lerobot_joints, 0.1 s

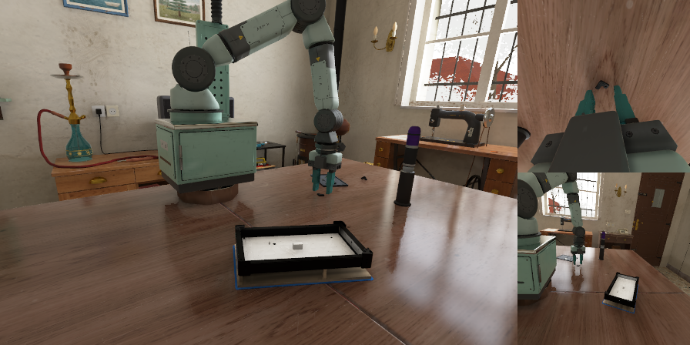R joints -69 55 -9 117 43 12 91, 194 325 21, -1 0 -100, -94 -34 1, 37. Camera 793 -322 307, -81 53 -27, 54 84 2
{"j1.pos": -69.2, "j2.pos": 55.5, "j3.pos": -9.5, "j4.pos": 116.5, "j5.pos": 43.0, "j6.pos": 11.9, "j7.pos": 91.3, "grip.pos": 40}

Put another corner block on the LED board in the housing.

{"j1.pos": -68.8, "j2.pos": 56.1, "j3.pos": -8.9, "j4.pos": 116.3, "j5.pos": 43.0, "j6.pos": 11.2, "j7.pos": 90.7, "grip.pos": 35}
